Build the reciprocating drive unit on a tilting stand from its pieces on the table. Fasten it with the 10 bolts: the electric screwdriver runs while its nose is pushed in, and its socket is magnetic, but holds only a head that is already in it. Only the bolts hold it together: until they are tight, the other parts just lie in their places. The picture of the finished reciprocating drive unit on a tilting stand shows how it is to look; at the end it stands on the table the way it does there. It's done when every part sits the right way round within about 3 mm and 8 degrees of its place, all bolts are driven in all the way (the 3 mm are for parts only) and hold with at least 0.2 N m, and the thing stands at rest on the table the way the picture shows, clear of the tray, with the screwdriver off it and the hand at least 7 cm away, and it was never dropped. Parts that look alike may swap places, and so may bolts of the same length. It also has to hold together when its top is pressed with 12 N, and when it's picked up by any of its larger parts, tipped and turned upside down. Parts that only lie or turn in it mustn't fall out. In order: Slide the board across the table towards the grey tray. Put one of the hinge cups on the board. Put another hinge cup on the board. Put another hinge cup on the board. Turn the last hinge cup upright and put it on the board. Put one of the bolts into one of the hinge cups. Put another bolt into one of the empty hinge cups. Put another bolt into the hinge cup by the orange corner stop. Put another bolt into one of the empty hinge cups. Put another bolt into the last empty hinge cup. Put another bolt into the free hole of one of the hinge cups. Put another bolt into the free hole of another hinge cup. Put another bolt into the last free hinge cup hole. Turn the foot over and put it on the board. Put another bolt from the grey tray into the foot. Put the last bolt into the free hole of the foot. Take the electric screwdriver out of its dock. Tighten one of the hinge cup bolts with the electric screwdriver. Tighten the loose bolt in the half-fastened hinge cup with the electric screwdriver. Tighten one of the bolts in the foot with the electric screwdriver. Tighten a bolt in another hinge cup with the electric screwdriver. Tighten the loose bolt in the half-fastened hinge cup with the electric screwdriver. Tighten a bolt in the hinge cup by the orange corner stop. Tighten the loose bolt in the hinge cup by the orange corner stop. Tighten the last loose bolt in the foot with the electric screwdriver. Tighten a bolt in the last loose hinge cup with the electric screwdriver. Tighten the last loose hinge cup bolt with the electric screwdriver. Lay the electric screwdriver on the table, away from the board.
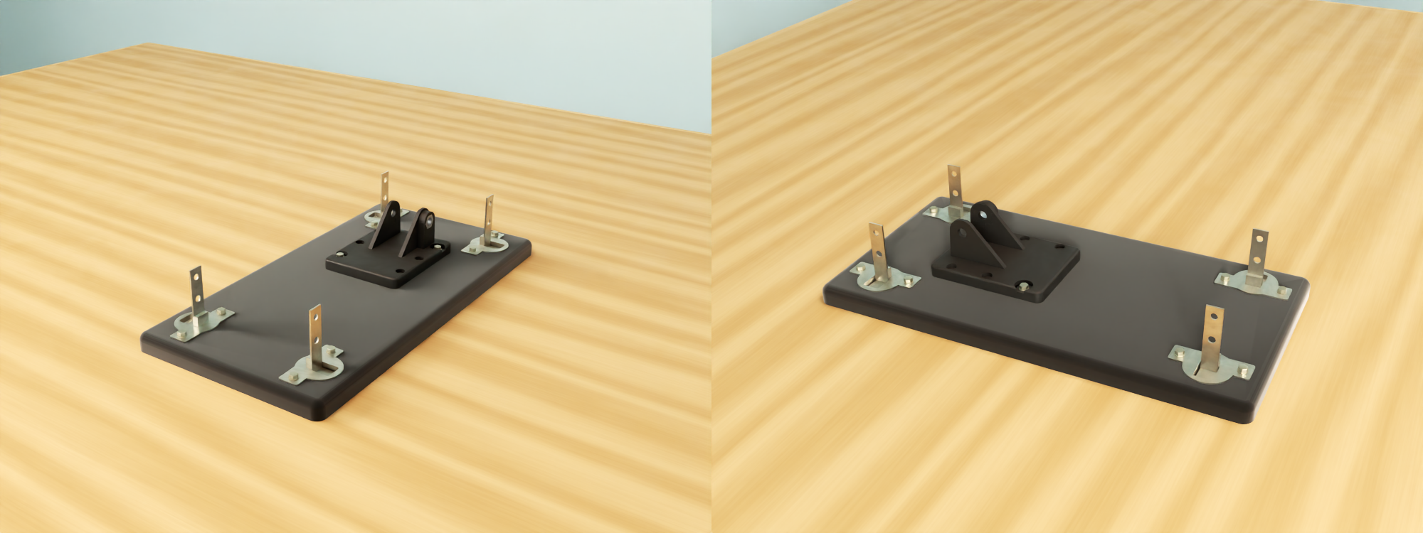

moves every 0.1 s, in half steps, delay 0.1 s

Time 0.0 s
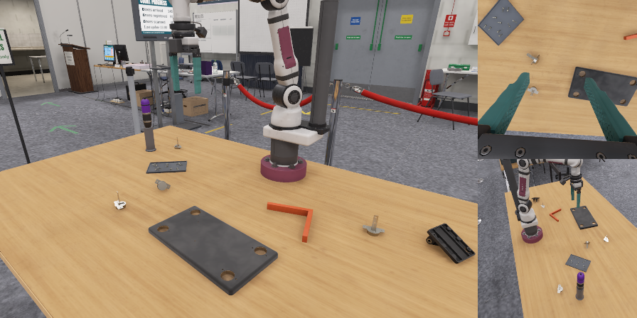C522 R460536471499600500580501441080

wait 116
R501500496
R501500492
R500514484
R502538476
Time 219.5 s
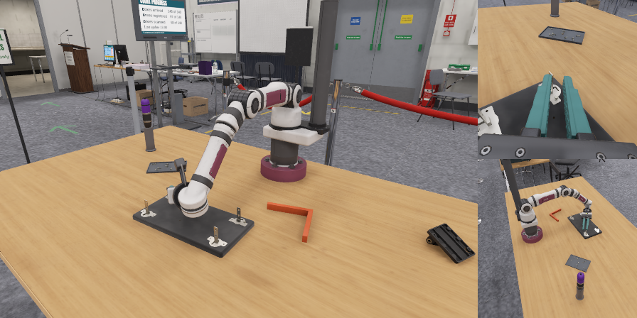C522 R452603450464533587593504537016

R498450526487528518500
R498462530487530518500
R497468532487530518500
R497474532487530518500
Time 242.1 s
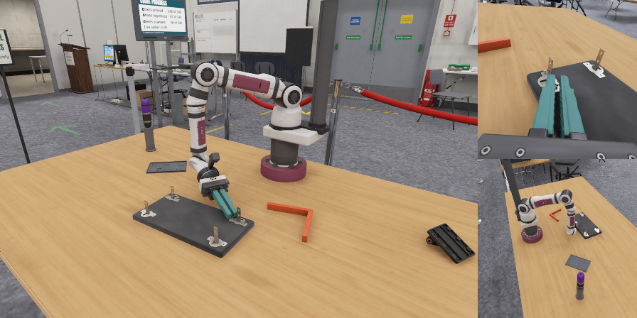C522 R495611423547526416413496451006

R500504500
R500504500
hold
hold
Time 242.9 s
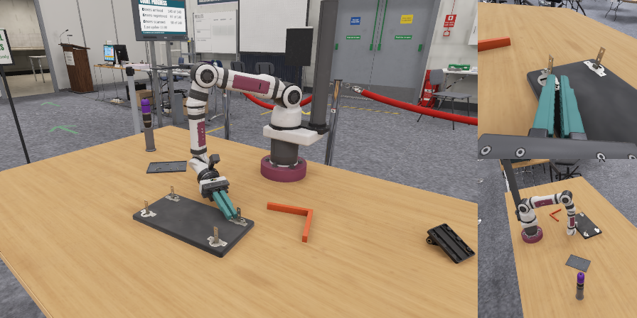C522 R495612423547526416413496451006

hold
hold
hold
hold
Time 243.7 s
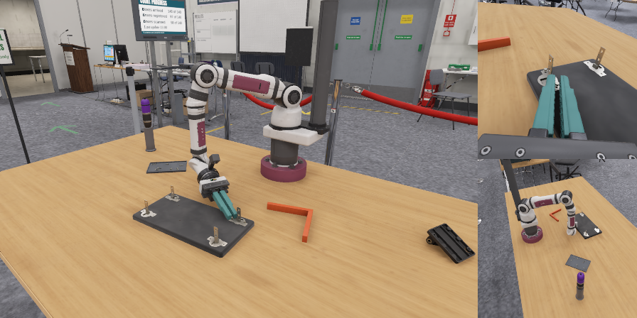C522 R495612423547526416413496451006

hold
hold
hold
hold
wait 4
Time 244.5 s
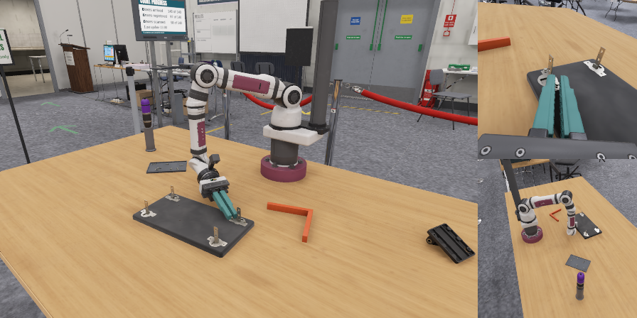C522 R495612423547526416413496451006

hold
hold
hold
hold
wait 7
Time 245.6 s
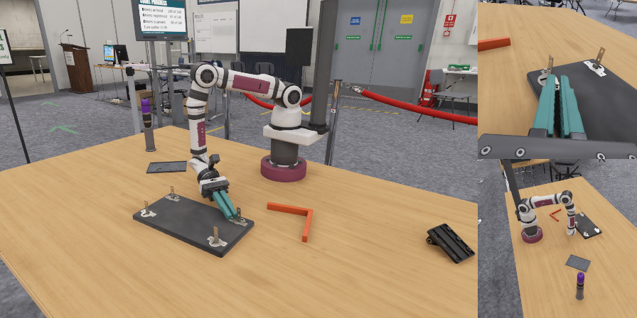C522 R495612423547526416413496451006

hold
hold
hold
hold
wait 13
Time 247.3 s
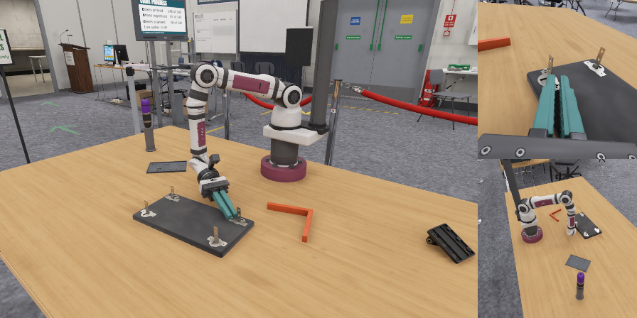C522 R495612423547526416413496451006

hold
hold
hold
hold
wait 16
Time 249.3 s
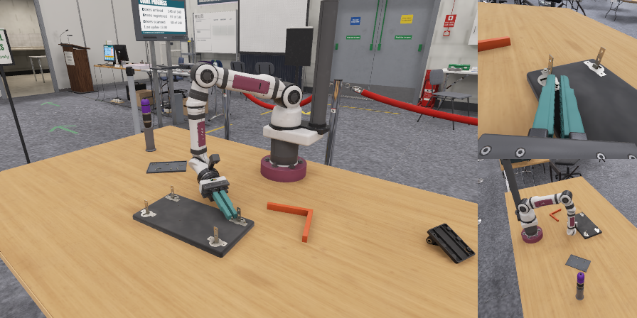C522 R495612423547526416413496451006

hold
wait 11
R500502500502500500514
R500502500502500500505
R500502500500500500500
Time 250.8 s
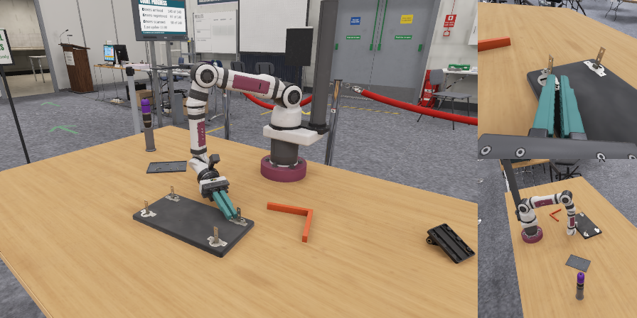C522 R495612423547526416413496451007

R500500500
hold
hold
hold
R500486502
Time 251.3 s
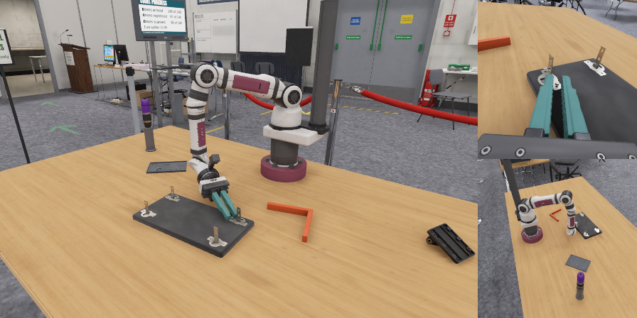C522 R495612423547526416413496451011

R497466504
R489456517504504499500
R479456535510508497500
R468466550517514494500
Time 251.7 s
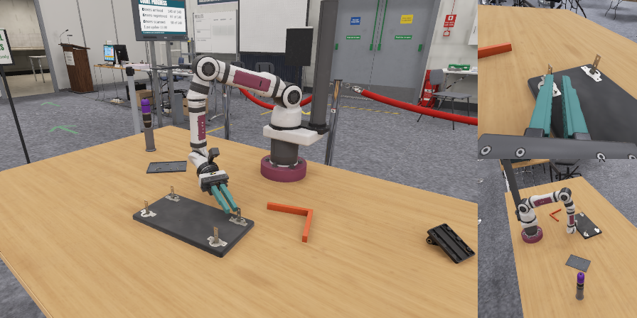C522 R494607424546528415412497452011

R459480559521520493500
R459490561525522492500
R463498559527524492500
R464502555529524492500
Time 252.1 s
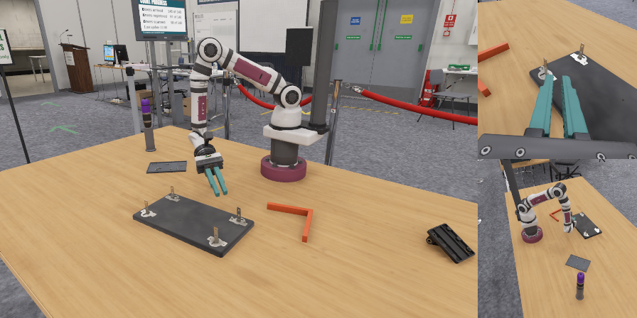C522 R486601437535539415407507465011

R464504553530524490500
R464506555530524490500
R463506557529524492500
R463504559529524492500
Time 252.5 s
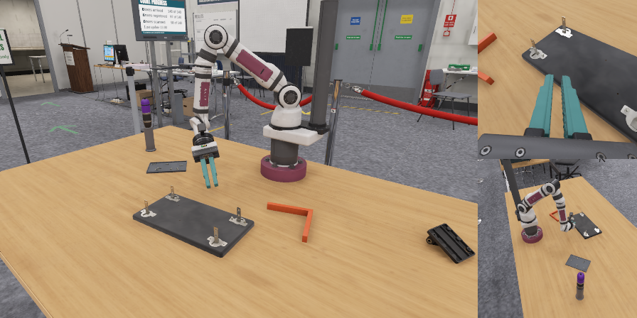C522 R479601449523554419403519485011

R463504557529524492500
R465506558529524492500
R465506558529524492500
R463508559529524492500
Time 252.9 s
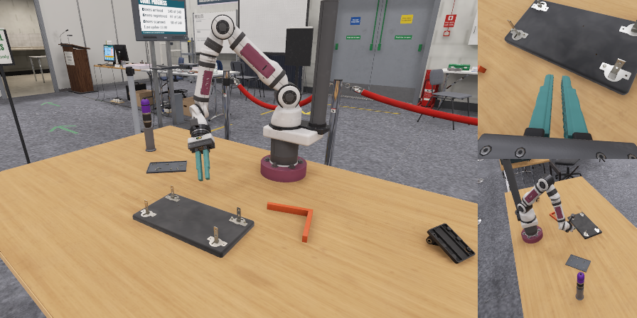C522 R472602461513569429404526507011

R461508559529526492500
R463506559531526492500
R465502560531524492500
R465502560529524492500
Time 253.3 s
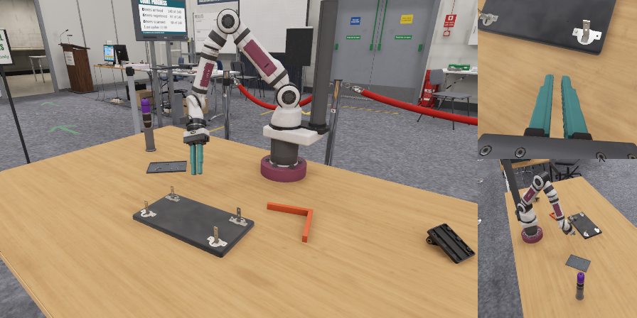C522 R464603474506582443409528530011

R465504560529526492500
R465504560529526492500
R465504562531524492500
R465504562531524492500
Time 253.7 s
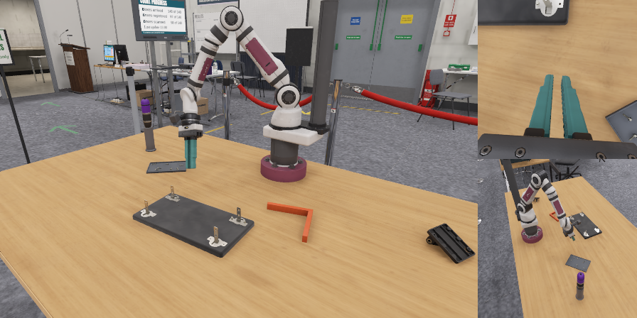C522 R457603486503592460418525551011

R467504560529524492500
R467502560529526492500
R467502562531526492500
R466506568531524492500
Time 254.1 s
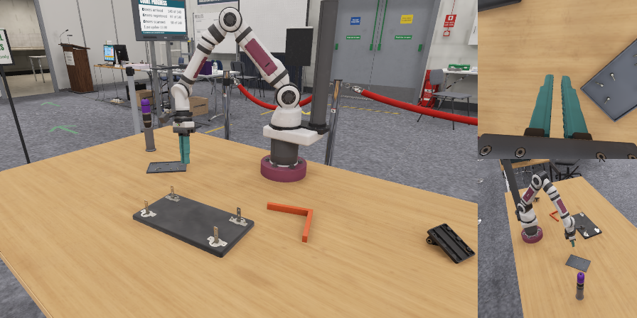C522 R450604499504598480430517570011

R463512573529524492500
R464520569525520494500
R467530560519514497500
R478538541512508500500
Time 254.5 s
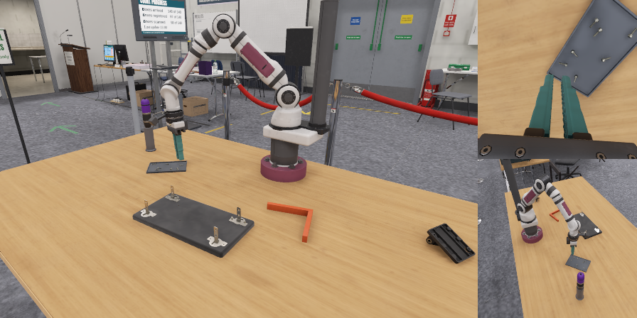C522 R443606514508600498444506582011

R489540521
R497528508
R498512502502500500500
hold
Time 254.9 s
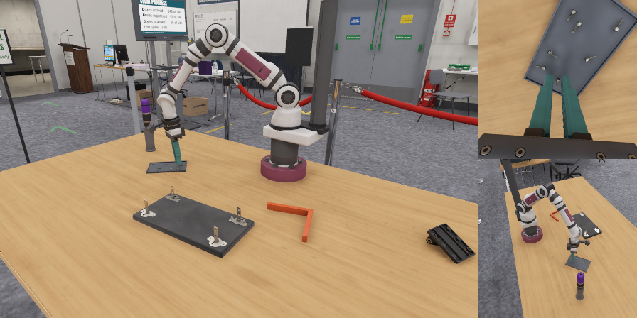C522 R440613519509600503447502585011

hold
hold
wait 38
R500506500
R500512500
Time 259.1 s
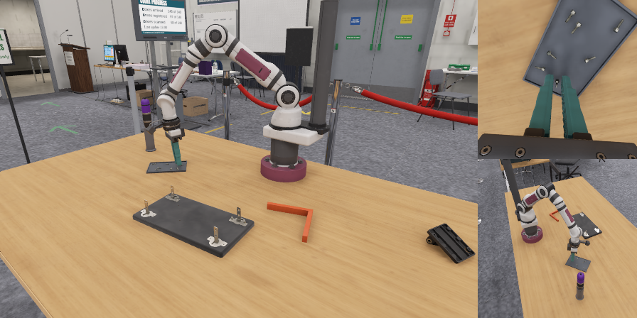C522 R440613519509600504447502585011

R500512500
R500510500500500500489
R500508500
hold
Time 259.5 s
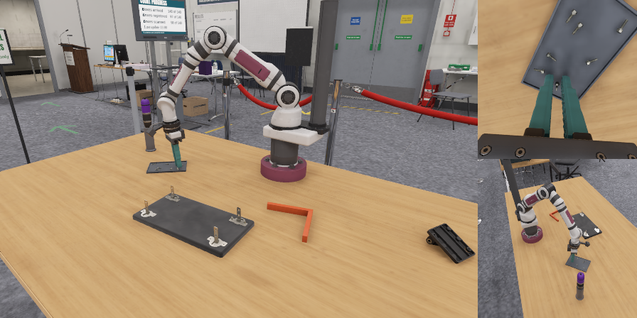C522 R440616519509600504447502585009

R500502500
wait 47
R500498500
R498482500
R495464495498498502500
R489454478493494503500
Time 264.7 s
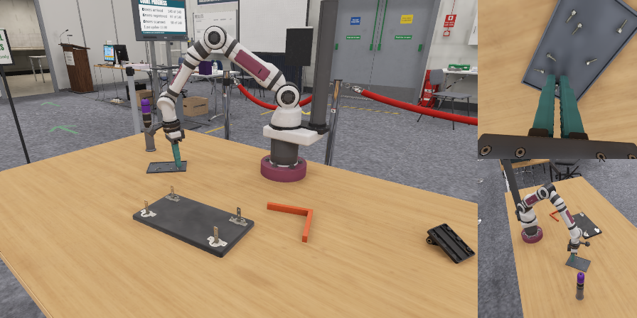C522 R440614519509600504447502585006

R483456461487490504500
R477468448479484507500
R474478440472480510500
R476486440470480512500
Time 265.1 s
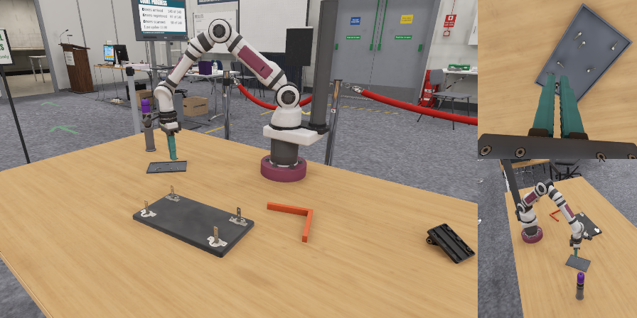C522 R436606512505600496440507580006

R478490442470480512500
R480494443470478512500
R484496443470478512500
R486498441470478512500
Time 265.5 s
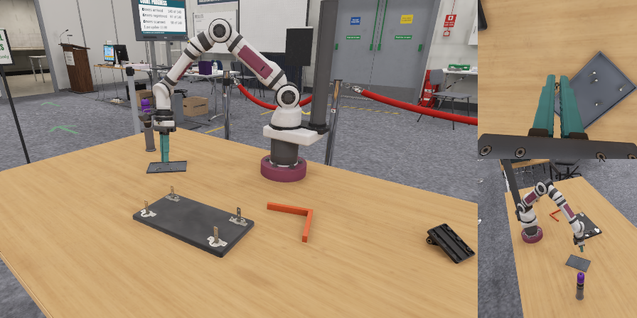C522 R431603500499597475428517567006

R487498439470478512500
R488496442470478514500
R490494442470480514500
R492494442470480512500
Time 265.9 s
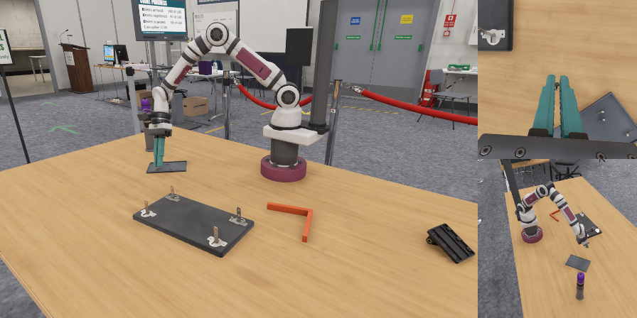C522 R429603487497589455416522550006

R493494440470478512500
R495494441470478512500
R497494441470478512500
R499496441470480512500
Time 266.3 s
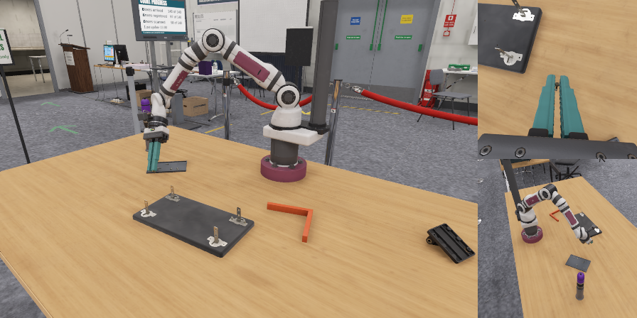C522 R427602475498578437408523532006

R500496443470480512500
R502496444470478512500
R504496444472478512500
R504496442472480512500
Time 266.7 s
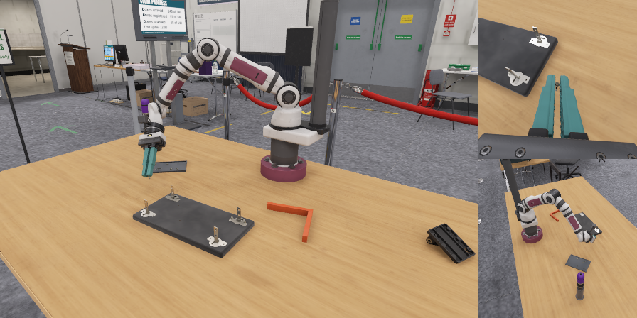C522 R427601462503563422403520512006

R506496442470480512500
R506498444470478512500
R508500445470478512500
R513504441470480512500
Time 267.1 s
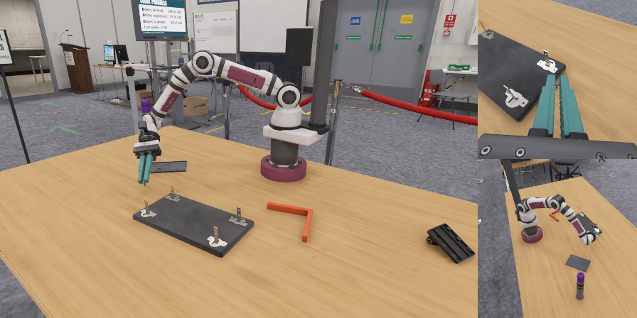C522 R428600450512547412401512492006

R515512440472482512500
R514524443478484509500
R513534451485488506500
R508536471492496503500
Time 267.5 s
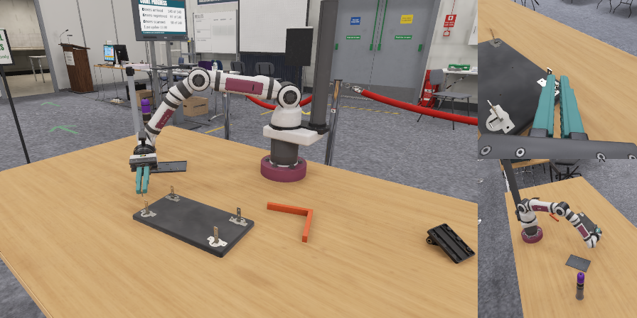C522 R430603437522531407403501477006

R504532488496500501500
R501518496
hold
R500502500
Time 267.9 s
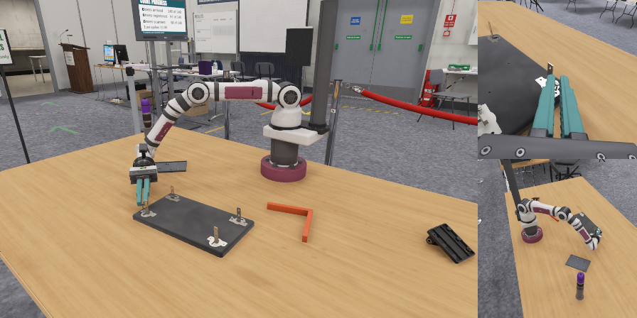C522 R431609433524526407403498474006

hold
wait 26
R500504500
R500506500
hold
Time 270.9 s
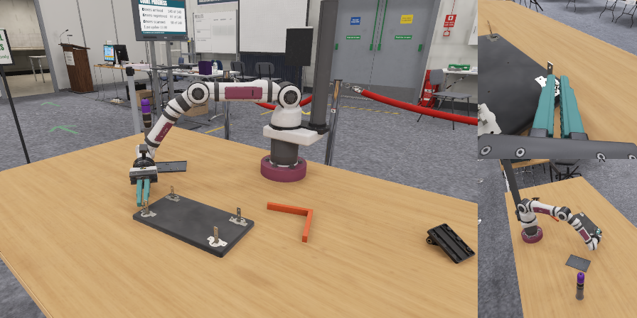C522 R431610433524527407403498475006

R498504500
R500506500
hold
hold
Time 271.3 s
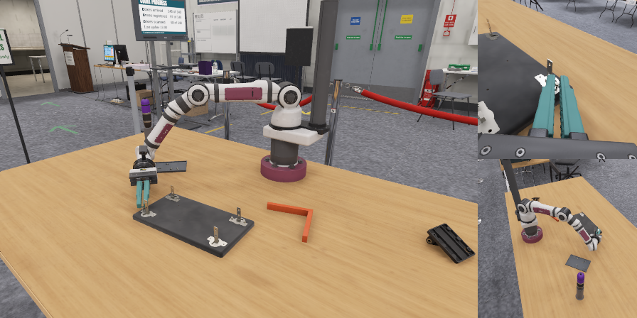C522 R431610433524526407403498475006

hold
R500504500
hold
hold
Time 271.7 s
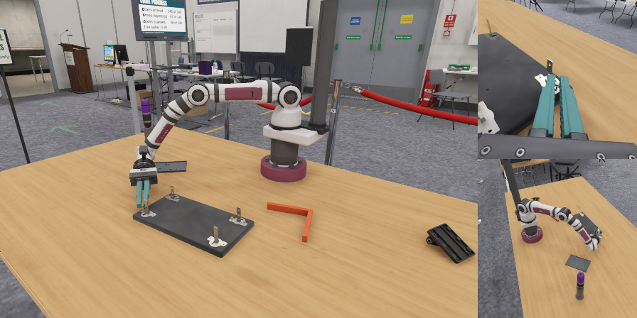C522 R431610433524526407403498475006

hold
hold
hold
hold
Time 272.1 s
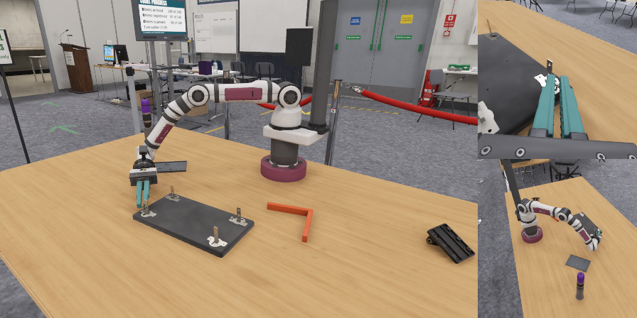C522 R431610433524526407403498475006

hold
hold
hold
hold
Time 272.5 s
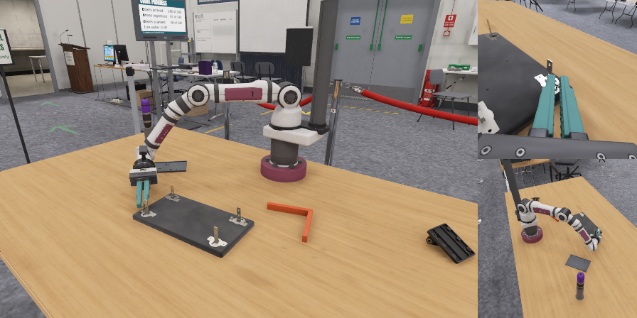C522 R431610433524526407403498475006

hold
hold
hold
hold
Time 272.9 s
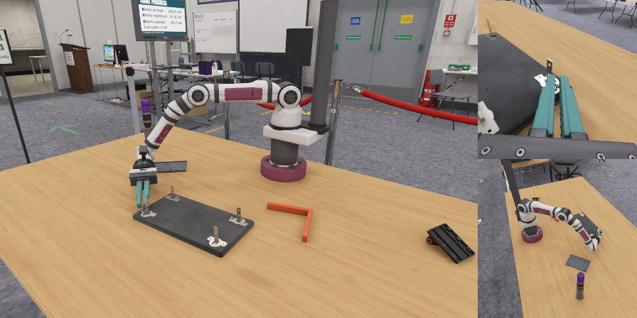C522 R431610433524526407403498475006

hold
hold
hold
R500500500
R500498500
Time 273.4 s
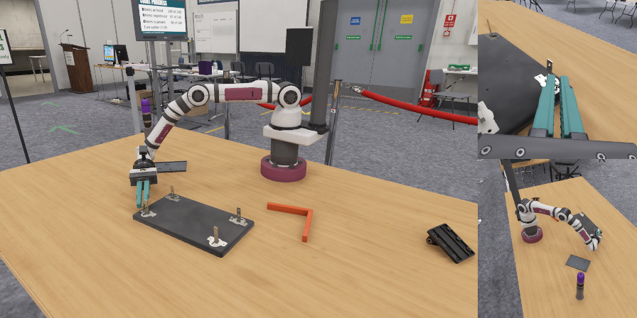C522 R431610433524526407403498475006

R500496500
R502498500
hold
R500502500
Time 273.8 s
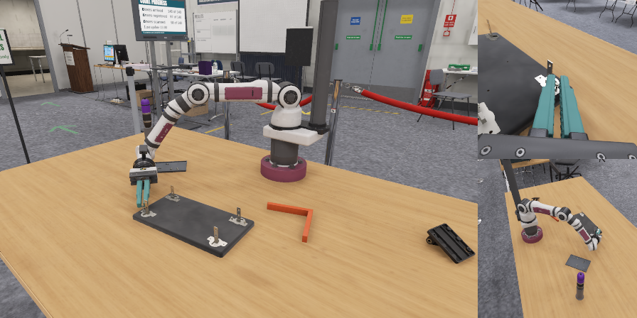C522 R431610433524527407403498475006

R500504500
R500506500
hold
R500502500
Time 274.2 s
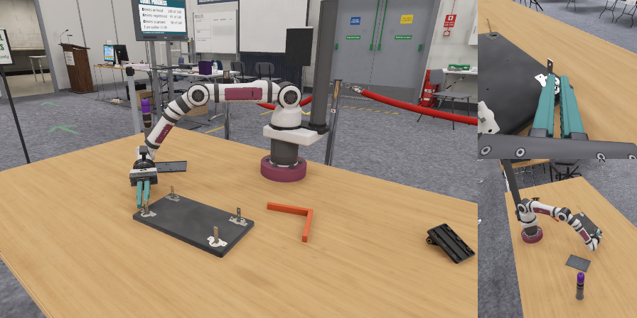C522 R431611433524527407403498475006

hold
hold
hold
hold
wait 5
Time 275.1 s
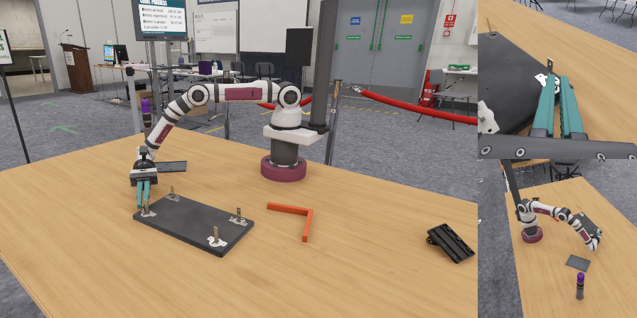C522 R431611433524527407403498475006

hold
hold
hold
hold
hold
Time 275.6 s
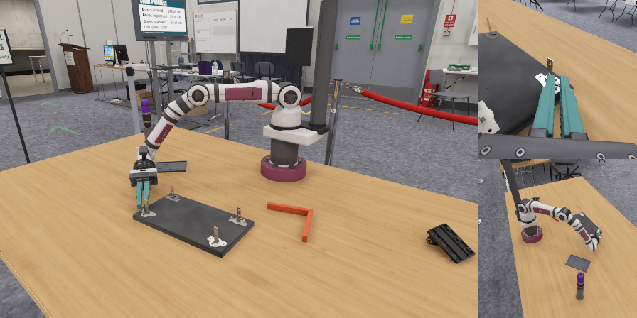C522 R431611433524527407403498475006

hold
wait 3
R500502500
R500504500
R500506500
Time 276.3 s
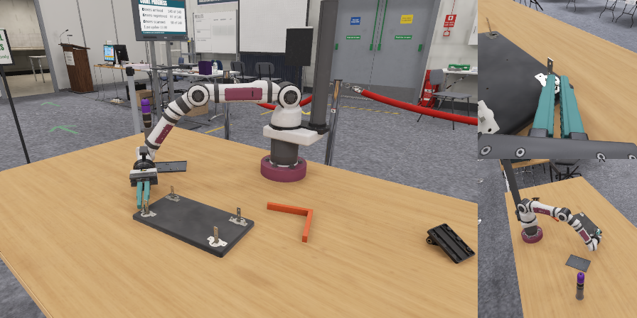C522 R431611433524527407403498475006

R500506500
R500504500
hold
R500502500
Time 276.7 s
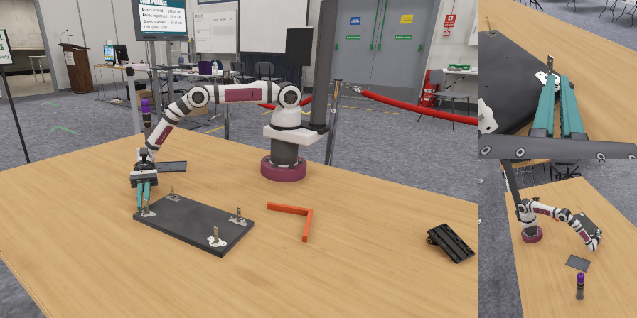C522 R431612433524527407403498475006

hold
hold
hold
hold
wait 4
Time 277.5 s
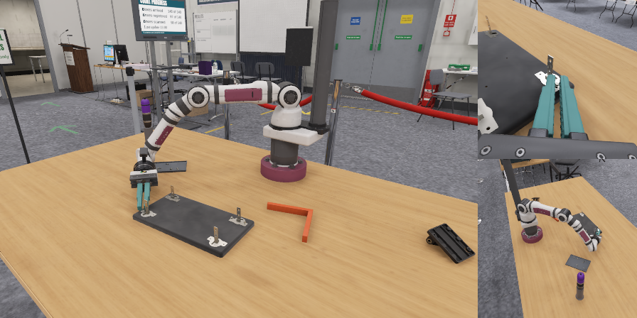C522 R431612433524526407403498475006

hold
hold
hold
hold
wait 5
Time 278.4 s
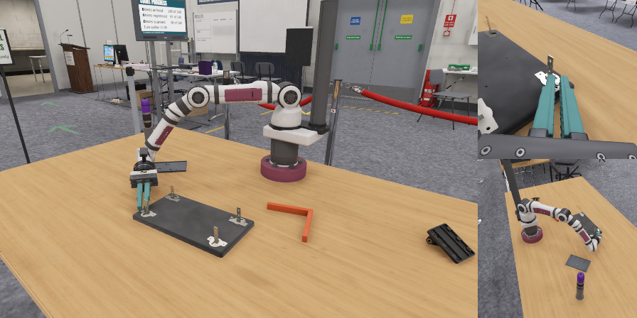C522 R431612433524526407403498475006

hold
hold
hold
hold
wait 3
